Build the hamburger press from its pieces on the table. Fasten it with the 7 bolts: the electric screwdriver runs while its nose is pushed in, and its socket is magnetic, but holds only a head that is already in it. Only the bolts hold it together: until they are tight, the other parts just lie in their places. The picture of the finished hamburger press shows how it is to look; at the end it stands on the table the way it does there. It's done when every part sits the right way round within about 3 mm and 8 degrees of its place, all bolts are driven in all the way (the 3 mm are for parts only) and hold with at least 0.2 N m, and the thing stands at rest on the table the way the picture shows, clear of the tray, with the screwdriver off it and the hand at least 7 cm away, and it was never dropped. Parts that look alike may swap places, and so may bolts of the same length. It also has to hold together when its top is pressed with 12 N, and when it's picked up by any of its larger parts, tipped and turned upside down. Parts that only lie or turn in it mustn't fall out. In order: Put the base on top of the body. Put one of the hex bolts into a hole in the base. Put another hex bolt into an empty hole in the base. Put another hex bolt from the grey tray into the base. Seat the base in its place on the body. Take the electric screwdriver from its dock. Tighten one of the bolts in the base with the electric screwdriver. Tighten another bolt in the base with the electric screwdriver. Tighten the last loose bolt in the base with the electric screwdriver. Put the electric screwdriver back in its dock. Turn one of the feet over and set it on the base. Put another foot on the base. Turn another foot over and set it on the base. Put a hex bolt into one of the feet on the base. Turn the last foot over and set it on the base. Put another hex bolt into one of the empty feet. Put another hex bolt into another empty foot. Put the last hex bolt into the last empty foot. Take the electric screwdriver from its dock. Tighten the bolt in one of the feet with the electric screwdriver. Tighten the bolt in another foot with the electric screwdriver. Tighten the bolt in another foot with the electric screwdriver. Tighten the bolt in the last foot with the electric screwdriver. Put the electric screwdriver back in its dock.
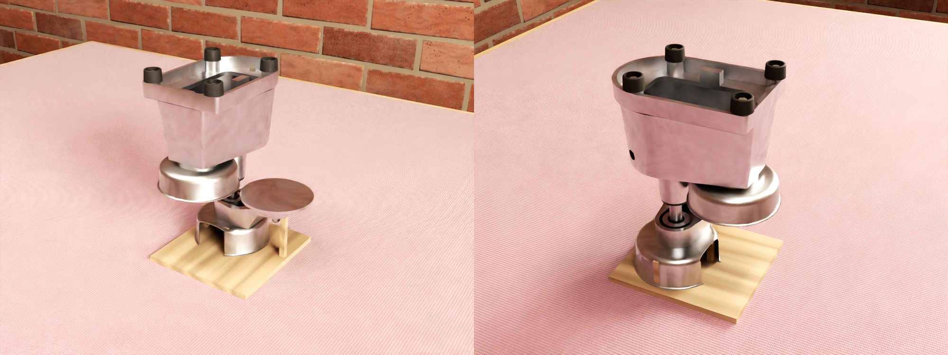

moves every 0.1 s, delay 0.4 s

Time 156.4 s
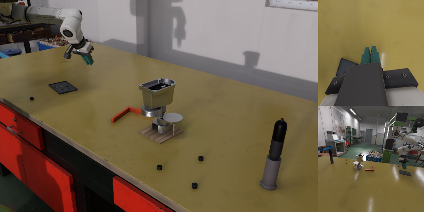C525 R422614616519586547592501461006e331552610

R542479475491500503500e555496508
R540478475491500503500
R539478473491501504500
R538480470491501504500e552481502
R536481469491500504500e550477500
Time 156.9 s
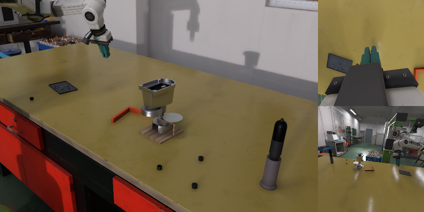C525 R445602604513594532592500461006e361551617

R534483467490500504500e547479497
R532486464490500503500e544481494
R531486461491500503500
R529488458491500503500e541496485
R526491456490500504500
